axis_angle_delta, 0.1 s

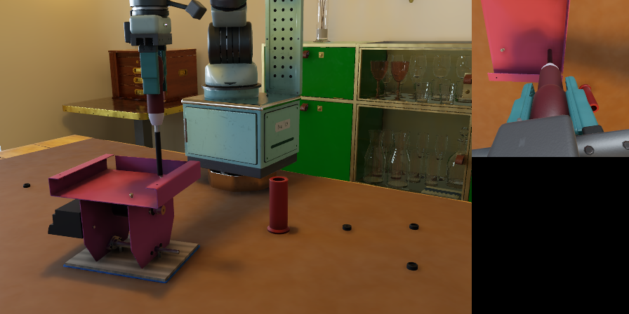R 433 110 320, 1 1 -100, -88 -48 -1, 37. Camera 1062 734 417, -79 -56 -26, -57 82 -2

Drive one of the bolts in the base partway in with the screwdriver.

position: -0.2 -1.3 -0.2; rotation: 0.99 -0.12 -0.01 3.8; gripper: 2.7
